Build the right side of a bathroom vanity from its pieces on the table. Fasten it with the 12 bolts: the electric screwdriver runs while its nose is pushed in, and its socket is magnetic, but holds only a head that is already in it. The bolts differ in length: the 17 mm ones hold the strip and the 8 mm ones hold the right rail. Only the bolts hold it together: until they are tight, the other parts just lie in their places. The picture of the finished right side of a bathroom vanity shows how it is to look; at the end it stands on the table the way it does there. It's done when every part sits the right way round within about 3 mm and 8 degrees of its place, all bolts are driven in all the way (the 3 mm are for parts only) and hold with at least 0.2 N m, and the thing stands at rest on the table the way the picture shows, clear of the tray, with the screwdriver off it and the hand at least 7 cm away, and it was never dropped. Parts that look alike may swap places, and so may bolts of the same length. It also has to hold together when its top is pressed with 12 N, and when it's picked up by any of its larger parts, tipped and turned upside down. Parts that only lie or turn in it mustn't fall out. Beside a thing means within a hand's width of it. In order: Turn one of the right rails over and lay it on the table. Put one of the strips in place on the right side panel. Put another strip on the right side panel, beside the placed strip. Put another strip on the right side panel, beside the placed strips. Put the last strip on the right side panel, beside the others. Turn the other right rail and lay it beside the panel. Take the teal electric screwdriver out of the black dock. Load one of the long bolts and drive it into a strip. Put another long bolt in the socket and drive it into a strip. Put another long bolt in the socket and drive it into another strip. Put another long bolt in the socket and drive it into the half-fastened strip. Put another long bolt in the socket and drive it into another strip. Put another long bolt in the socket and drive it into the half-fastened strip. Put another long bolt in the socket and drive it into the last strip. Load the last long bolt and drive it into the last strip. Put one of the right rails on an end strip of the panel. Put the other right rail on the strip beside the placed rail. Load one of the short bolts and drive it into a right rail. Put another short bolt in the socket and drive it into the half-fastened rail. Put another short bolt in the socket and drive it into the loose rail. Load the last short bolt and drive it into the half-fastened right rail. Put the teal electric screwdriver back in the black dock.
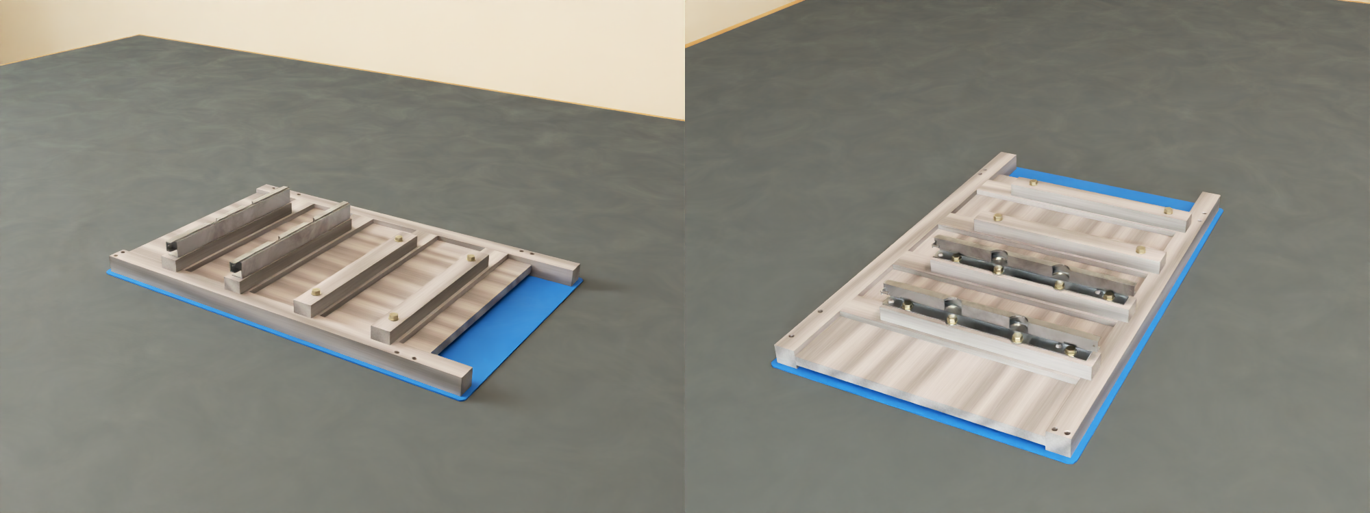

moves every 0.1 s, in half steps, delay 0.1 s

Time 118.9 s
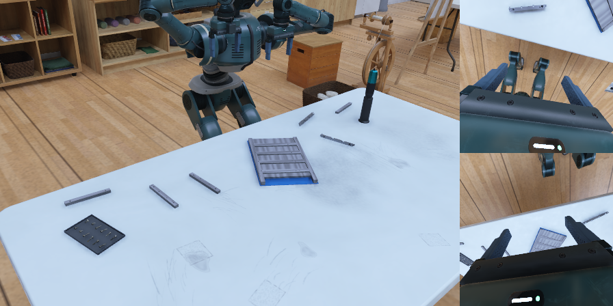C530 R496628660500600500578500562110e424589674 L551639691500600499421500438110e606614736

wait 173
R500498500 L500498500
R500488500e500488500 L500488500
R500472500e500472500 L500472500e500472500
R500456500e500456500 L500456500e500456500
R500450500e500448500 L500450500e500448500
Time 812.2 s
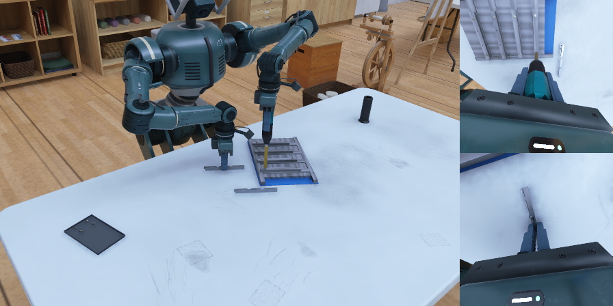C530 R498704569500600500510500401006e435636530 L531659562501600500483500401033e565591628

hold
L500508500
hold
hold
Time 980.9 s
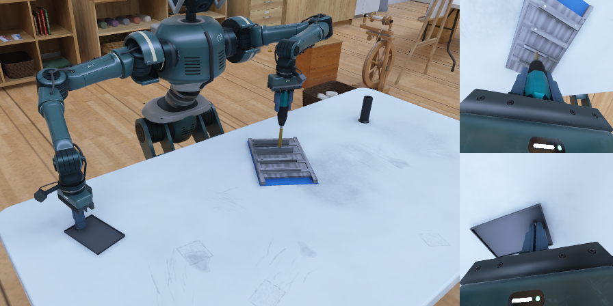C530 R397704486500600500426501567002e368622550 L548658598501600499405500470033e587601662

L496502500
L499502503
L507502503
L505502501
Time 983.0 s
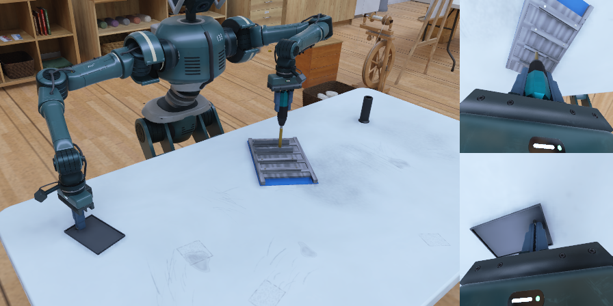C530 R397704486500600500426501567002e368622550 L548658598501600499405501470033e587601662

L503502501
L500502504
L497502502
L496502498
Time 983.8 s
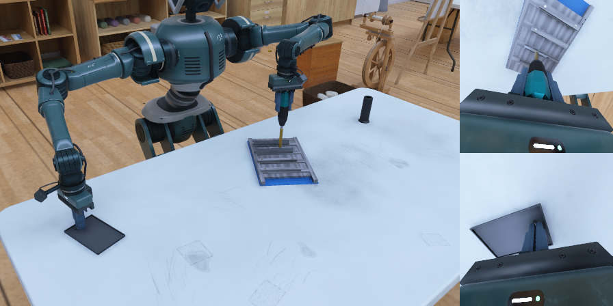C530 R397704486500600500426501567002e368622550 L549658598500600499405500470033e588601662

hold
hold
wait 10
L496500500
L498500501
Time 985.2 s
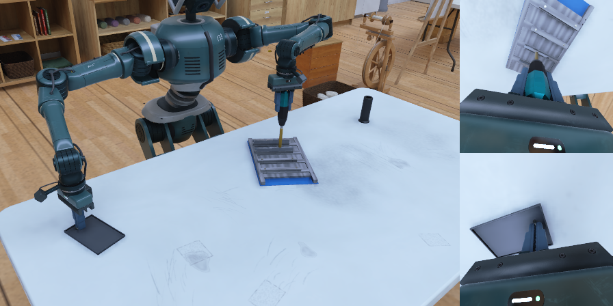C530 R397704486500600500426501567002e368622550 L548658598501600499405501470033e587601662

L504502500
L505500501
L500500504
L497500502
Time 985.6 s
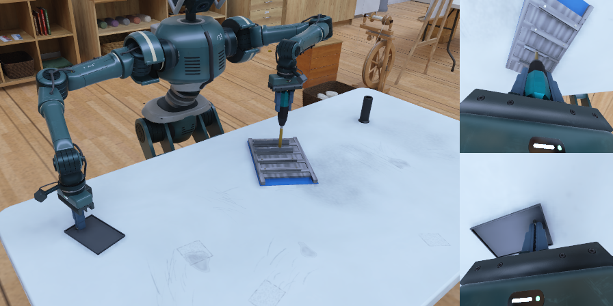C530 R397704486500600500426501567002e368622550 L549658598500600499405500470033e588601662

L497500495
L501500495
L504500502
hold
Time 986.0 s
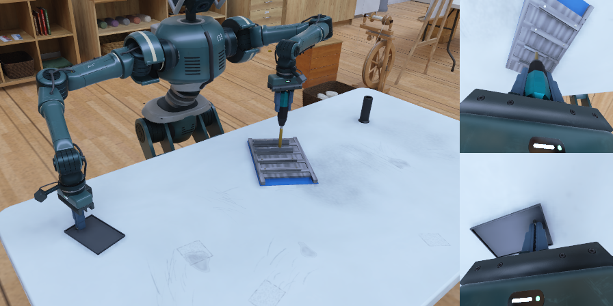C530 R397704486500600500426500567002e368622550 L548658598501600500405501470033e587601661

L498498501
hold
hold
hold
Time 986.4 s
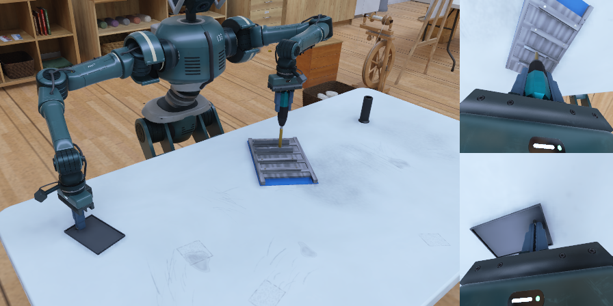C530 R397704486500600500426500567002e368622550 L548658598501600499405500470033e588601662

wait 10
R500500500
R500490500 L500502500
R500474500500498500500 L500506500
R504454502500496500500 L501510502
R510448508502492496500 L501512502
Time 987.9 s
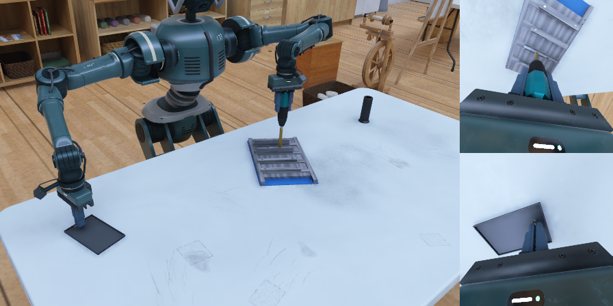C530 R397701487500600500425500567002e368621551 L548659598501600499405500470033e588602662

R525458518505482492500 L500510500
R540476527504472488500
R549486531505468485500
R550490533504466484500
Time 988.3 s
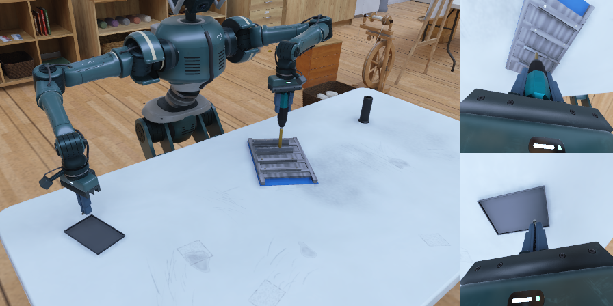C530 R404693492508600503415505552002e365619554 L548659598501600499405501470033e588602662

R551490535504464484500
R551490535504464484500
R551488535503466482500 L498508501
R549488536502466480500
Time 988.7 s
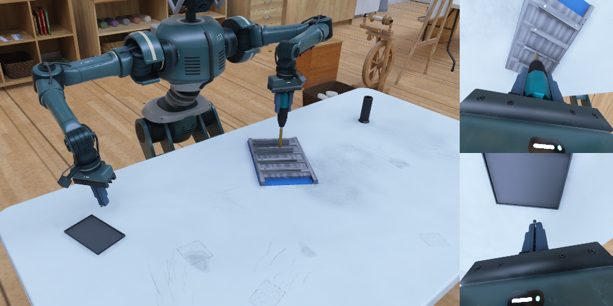C530 R414691499517598508406514531002e364618554 L548659598501600499405501470033e588602662

R549490536500466481500
R551490535500466481500 L501508502
R550490533499466479500
R550488533498466480500
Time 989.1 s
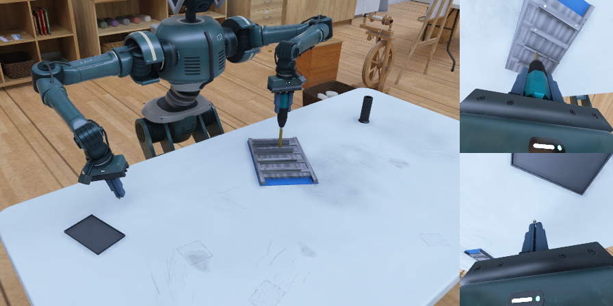C530 R424688506528595514404527507002e364618555 L548660598501600499405501470033e588602662

R551490535498468480500 L498508501
R551490535497468479500
R550492533495468477500
R548492534494468478500
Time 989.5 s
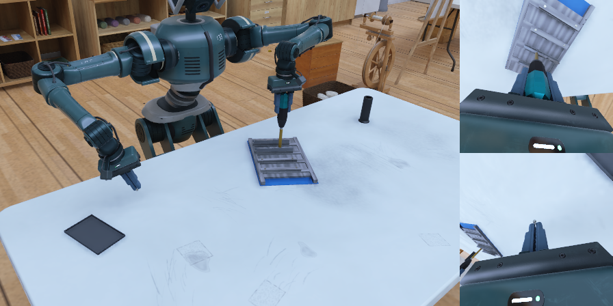C530 R436686514539590520412543480002e364618555 L548660598501600499405501470033e588602661

R549492536493468476500
R549490536493470476500 L500508500
R547492535491470477500
R548494534490470476500
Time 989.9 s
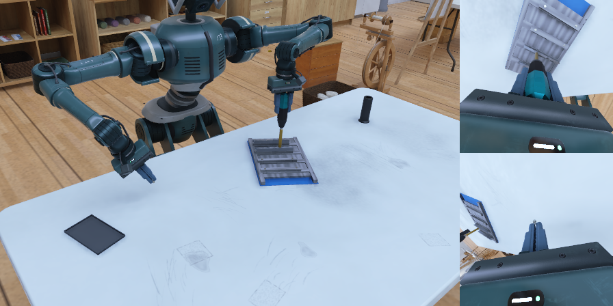C530 R445684521547585525425553461002e364618554 L548660598501600499405501470033e588602661

R548494534490472476500
R548494534490472476500
R549496536489472474500 L499508503
R549496536489474474500
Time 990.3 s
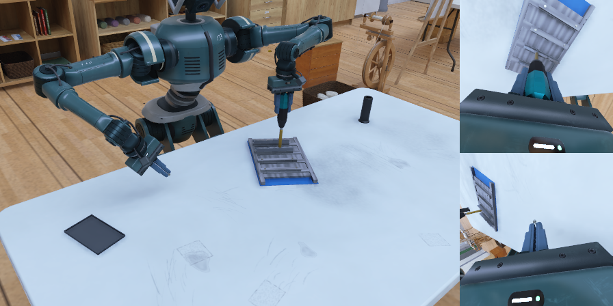C530 R456683528556577530446561442002e366619553 L548660598501600499405501470033e588602661

R549494536487474475500 L501508502
R548494534484474474500
R548496534486476473500
R546498533486476473500
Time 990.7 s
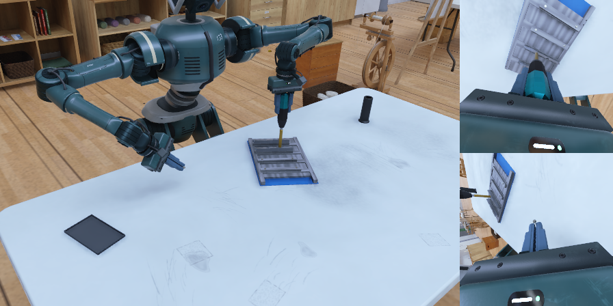C530 R466682536564569534471562427002e368621551 L548660598501600499405500469033e588602662

R547498532483478473500
R548498534483478473500e517508485
R549498536483478473500
R548498534482480471500
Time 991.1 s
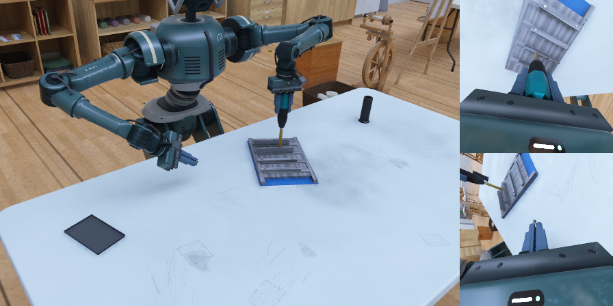C530 R476682543571560538496557418002e371624548 L548660598501600499405501470033e588602662

R547502535482482471500 L500504500501494502500
R548500534481482472500 L500498500501490502500
R548500534481482472500 L498498501
R547498535480482470500e526524484 L498500501
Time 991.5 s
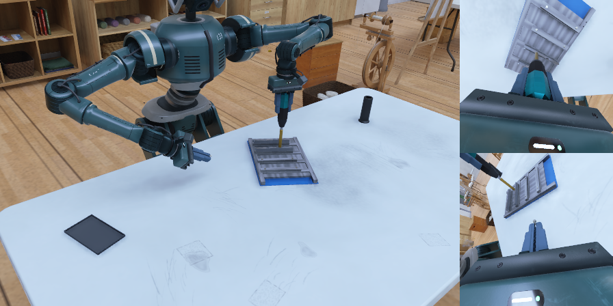C530 R488682552577548541522541411002e377630544 L548659598501600499406500466033e588601662

R546498533480484470500 L498500501
R547498532480486470500
R547498532480486470500
R545498531480488470500
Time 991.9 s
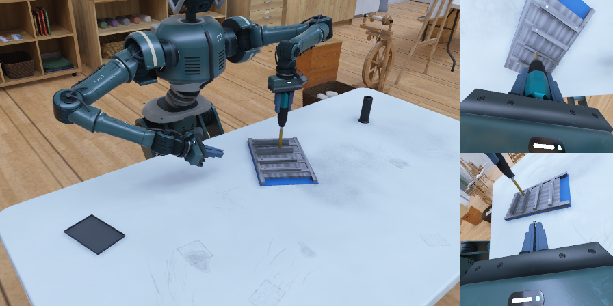C530 R497682558581538544537523410002e381635542 L548659598501600499406500466033e588602662

R541500529481490472500
R536502525484492477500
R527500518487494482500
R517500513490496487500
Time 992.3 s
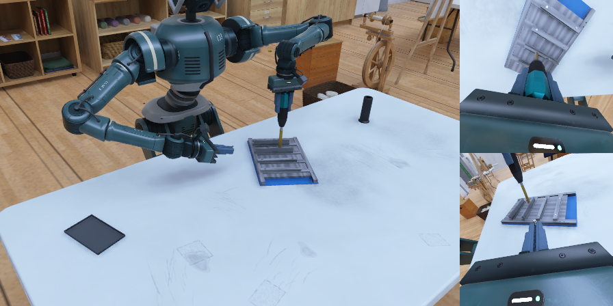C530 R505682564584529545546504411002e387643542 L548659598501600499406500466033e588602662

R509502506
R505502504498500497500
hold
hold
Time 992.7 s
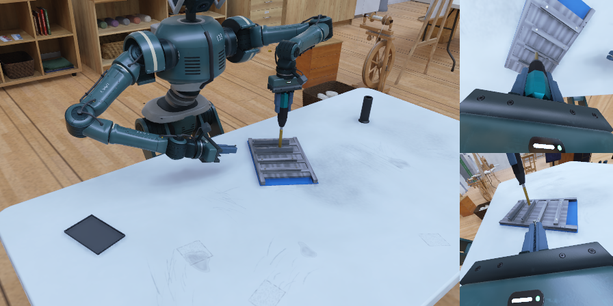C530 R507682565585526545547498412002e388646542 L548659598501600499406500466033e588602662

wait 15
L500498500
L500496500
L500494500
L498490501
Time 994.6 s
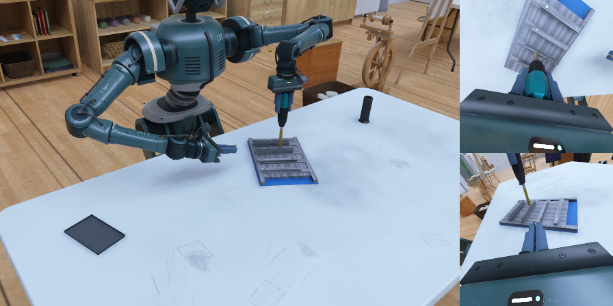C530 R507682565585526545547498412002e388647542 L548659598501600499406500466033e588602662

L498486501
L500486500
hold
hold
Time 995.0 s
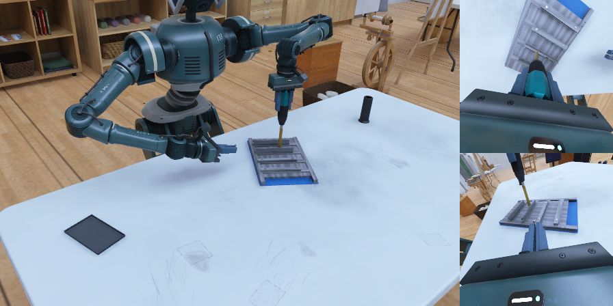C530 R507682565585526545547498412002e388646542 L548657598500600500406500466033e587601662

hold
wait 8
L500490500
L498480501e496484500
L496468498
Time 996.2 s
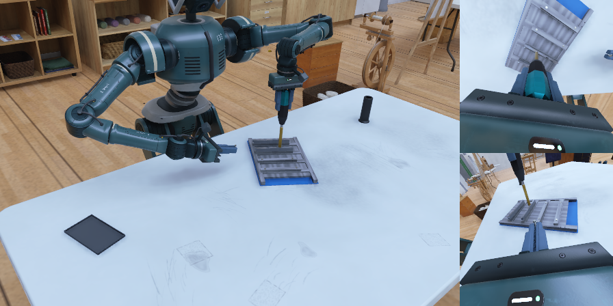C530 R507682565585526545547498412002e388647542 L548656598500600499406500466033e587601662

L490462492
L473460479500502500500
L450460460499504498500
L432458445499504498500
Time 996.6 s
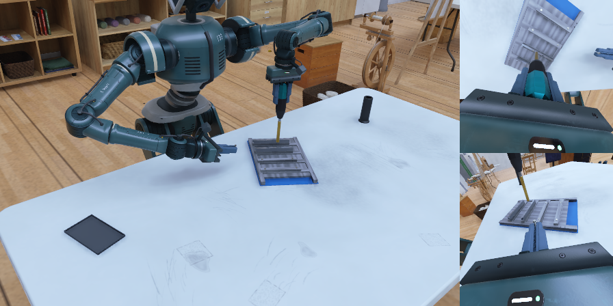C530 R507682565585526545547498412002e388647542 L544649595500600500406500467033e586597659

L423454439500504500500e457464416
L422456437500506500500
L421462438500506500500
R500500500 L421468438498504501500
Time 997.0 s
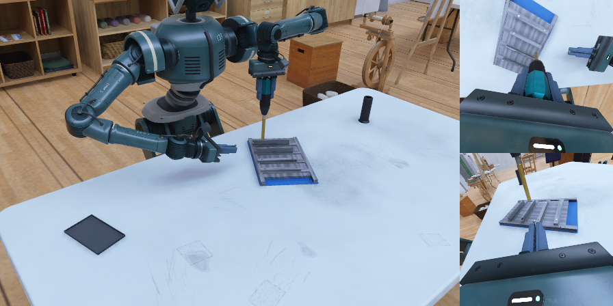C530 R507682565585526545547498412002e388646542 L528640582501600500405501470033e577590642

L422470437498504501500e434478430
L430474442498506501500
L438478451
L455488464
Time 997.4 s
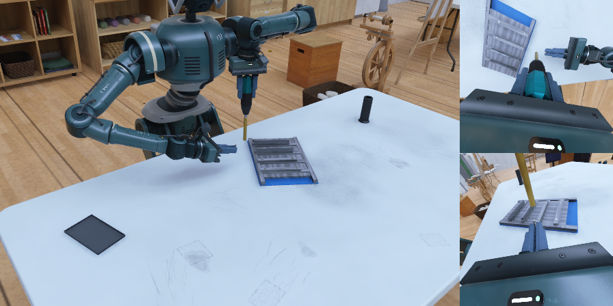C530 R507682565585526545547498412002e388647542 L512635569500600500404500474033e564586626

L472498477499502498500
L487508487
L495512496
L500510500
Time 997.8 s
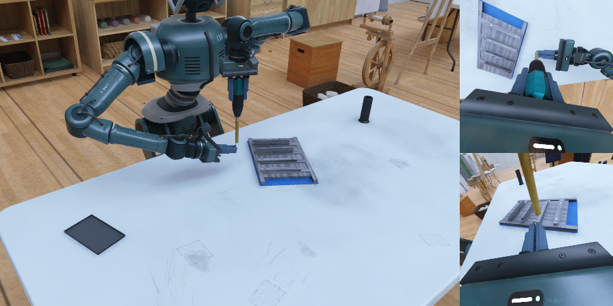C530 R507682565585526545547498412002e388646542 L507635564501600499403501475033e557586620

L500506500
hold
hold
hold
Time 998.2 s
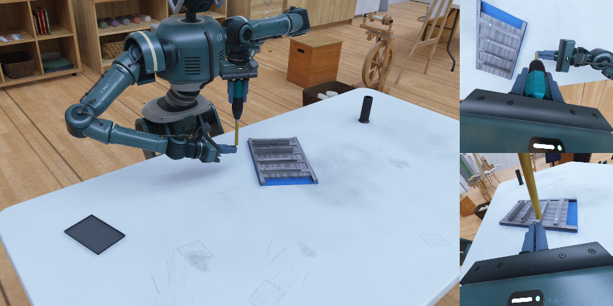C530 R507682565585526545547498412002e388646542 L507636564501600499403501475033e557587620

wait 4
R500508500 L500506500
R500522500e502518496 L500520500e499518503
R500536500e502534496 L501534502e499534503
R500538500e501538497 L500534500
R500524500 L500522500
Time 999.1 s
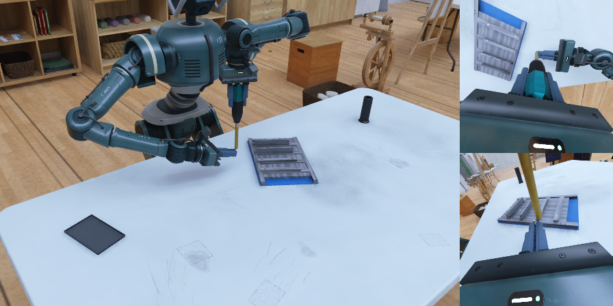C530 R507686565585526545547498412002e388650542 L507641564501600499403501475033e557591620

R500510500
hold
hold
hold
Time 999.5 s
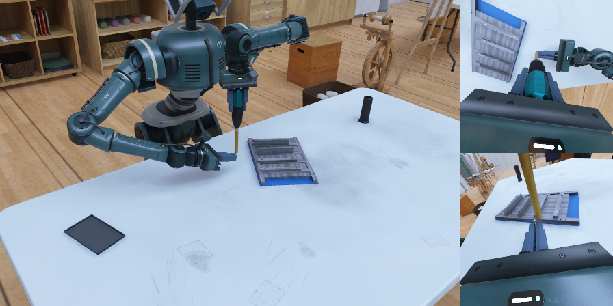C530 R507690565585526545547498412002e389653542 L507644564501600499403501475033e557594620

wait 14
L499500505
L498500508
L499500510
L498502508
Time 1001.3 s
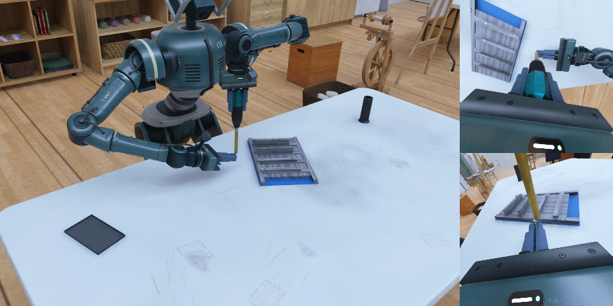C530 R507690565585526545547498412002e389653542 L507645565501600499403501475033e557594620

L497502507
R498498501 L498504504
L499504503
L501504502501498502500
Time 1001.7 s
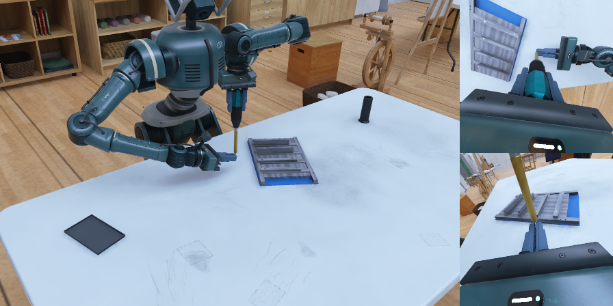C530 R507690565585526545547498412002e388653542 L506646567501600499403501475033e558594621

L501502502500484500500
L502500503500470500500
L499500503500462500500
L497500502500460500500
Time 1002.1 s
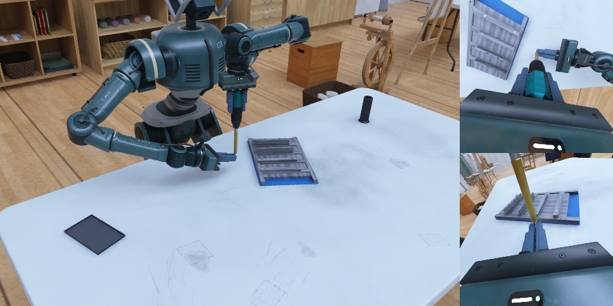C530 R507690565585526545547498412002e388653542 L506646567500600499407500464033e558594621

L495502499502462499500
L495500496502462499500
L499500494500462500500
L502500496498462501500
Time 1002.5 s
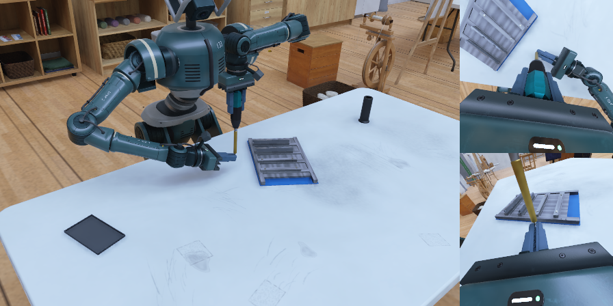C530 R507690565585526545547498412002e388653542 L505646566501600500421501439033e557592621

L504500500498462501500e500488507
L502498503498462501500
L499498503499462498500
R500500500 L497498502499462498500
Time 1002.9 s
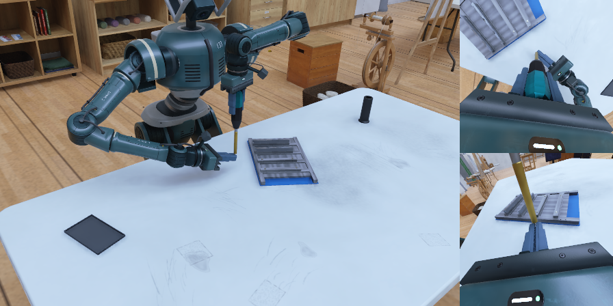C530 R507689565585526545547498412001e388653542 L506646566500600499441499419033e557590622

L497498499500462500500
L499498498500462500500
L499498498500462500500
L499498498500462500500
